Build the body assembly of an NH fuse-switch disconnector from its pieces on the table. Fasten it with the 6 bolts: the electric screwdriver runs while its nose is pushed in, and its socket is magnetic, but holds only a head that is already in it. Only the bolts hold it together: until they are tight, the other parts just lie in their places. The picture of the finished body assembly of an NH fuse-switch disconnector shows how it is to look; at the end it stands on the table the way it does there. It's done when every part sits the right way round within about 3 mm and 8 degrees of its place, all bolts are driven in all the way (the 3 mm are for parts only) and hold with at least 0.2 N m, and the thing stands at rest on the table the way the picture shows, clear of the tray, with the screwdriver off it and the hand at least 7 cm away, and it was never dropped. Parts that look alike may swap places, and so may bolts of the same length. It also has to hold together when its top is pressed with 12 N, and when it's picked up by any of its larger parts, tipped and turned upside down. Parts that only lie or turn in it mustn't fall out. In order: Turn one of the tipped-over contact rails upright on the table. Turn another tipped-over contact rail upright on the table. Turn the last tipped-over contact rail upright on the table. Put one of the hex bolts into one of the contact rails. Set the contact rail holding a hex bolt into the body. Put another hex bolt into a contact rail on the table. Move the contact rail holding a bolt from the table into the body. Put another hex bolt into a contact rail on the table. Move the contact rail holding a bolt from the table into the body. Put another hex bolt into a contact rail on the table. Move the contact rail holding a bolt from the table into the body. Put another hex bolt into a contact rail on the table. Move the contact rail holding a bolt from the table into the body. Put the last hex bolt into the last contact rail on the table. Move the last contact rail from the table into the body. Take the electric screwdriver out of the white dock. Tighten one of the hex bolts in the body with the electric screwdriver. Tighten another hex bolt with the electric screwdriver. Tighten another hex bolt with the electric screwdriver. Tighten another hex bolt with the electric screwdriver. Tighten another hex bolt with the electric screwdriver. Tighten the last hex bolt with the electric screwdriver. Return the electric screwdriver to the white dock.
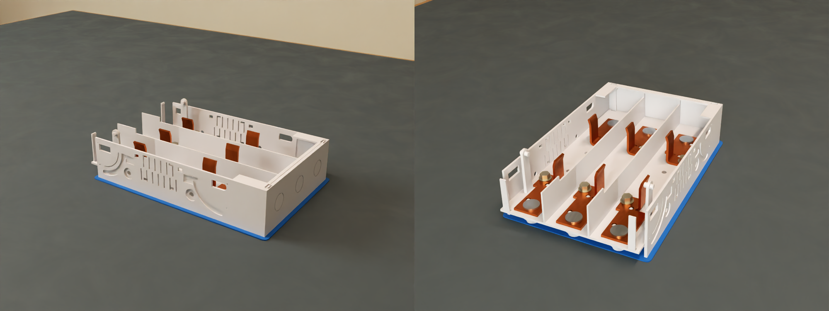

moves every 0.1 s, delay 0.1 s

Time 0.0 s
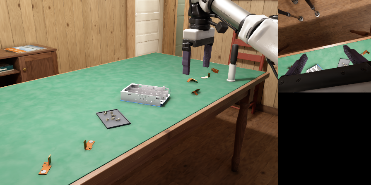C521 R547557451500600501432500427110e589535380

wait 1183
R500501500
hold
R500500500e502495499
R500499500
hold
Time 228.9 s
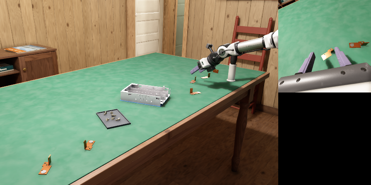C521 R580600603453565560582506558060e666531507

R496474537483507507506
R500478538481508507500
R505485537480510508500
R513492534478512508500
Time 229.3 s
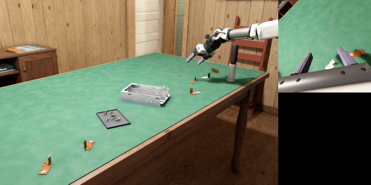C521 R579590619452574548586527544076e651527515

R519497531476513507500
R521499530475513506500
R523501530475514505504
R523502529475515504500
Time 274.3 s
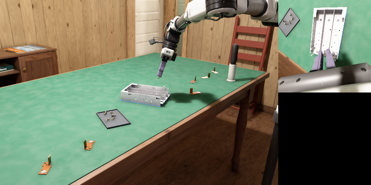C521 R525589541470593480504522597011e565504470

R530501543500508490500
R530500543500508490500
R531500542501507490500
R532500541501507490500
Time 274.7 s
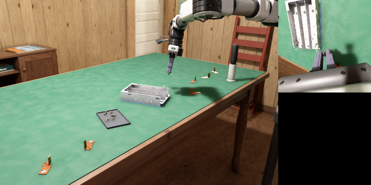C521 R539589560483597482518521596011e557507484

R532500541501508490500
R532502542501508490500
R531505542501507491500
R530510541502507491500
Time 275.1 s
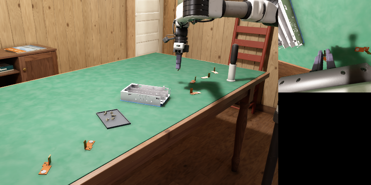C521 R553590578495599484532516593011e552511499

R529515539502507491500
R529519538502507491500
R529522538502507492500
R527522536503507492500
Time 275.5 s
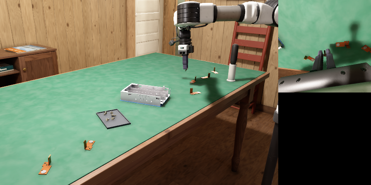C521 R566596595507599486544510590011e549519515

R524520533503506493500
R518516526502504495500
R512511517501503497500
R506506509501501498500
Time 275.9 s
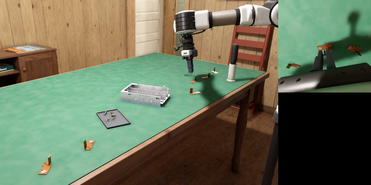C521 R576604609516598488552502586011e550527529

hold
hold
hold
hold
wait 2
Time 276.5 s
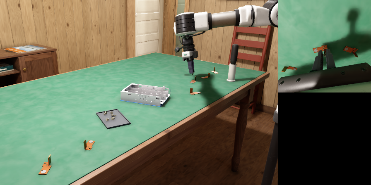C521 R578606611518598489553500585011e551529531

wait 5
R500501500
R501504500
R501508500
R502513500
R503515500
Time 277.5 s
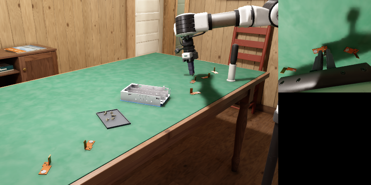C521 R578608611518598488553500585011e551529531

R503512499
R501508500
hold
R500501500
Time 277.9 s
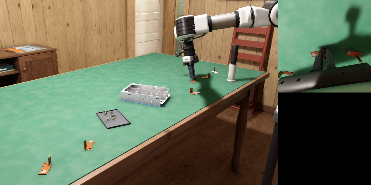C521 R579613611518598488553501585011e551532532

hold
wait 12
R500501500
R500502500
R500503500
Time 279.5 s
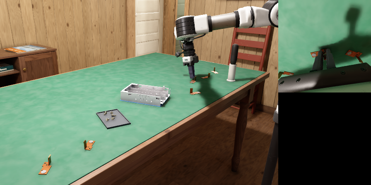C521 R579613611518598489553500585011e551532532

R500504500
hold
R500501500
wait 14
R500501500498501497500
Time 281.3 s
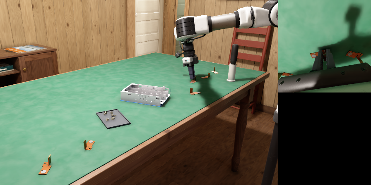C521 R579614611518598488553500585011e552533532

R501501500496501494500e502509505
R502501500495501491500
R501501500494500489500
R500501500493500489500
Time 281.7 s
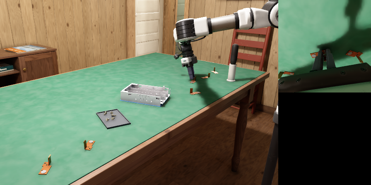C521 R579614611527595482554500584011e553536535

R500501500493500489500
R500501500493500490500
R499501501494500491500
R499501501497500495500
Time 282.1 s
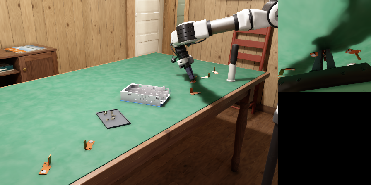C521 R579614611541587474554500584011e554539539

R500501500499500498500
R500501500
hold
hold
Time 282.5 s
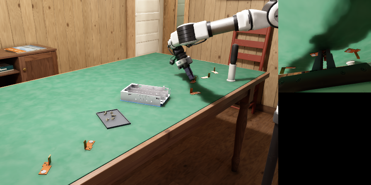C521 R579615611545584471554500584011e555540541

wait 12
R500500500500500501514
R500500500500500501506
hold
hold
hold
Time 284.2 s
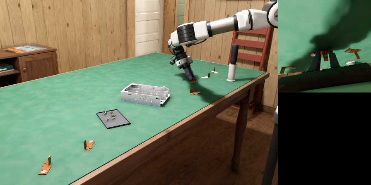C521 R579615611545585471554501584025e555540541

hold
R500500500500500500503
R500499500
R500497500501500500506
R501496499503500504500
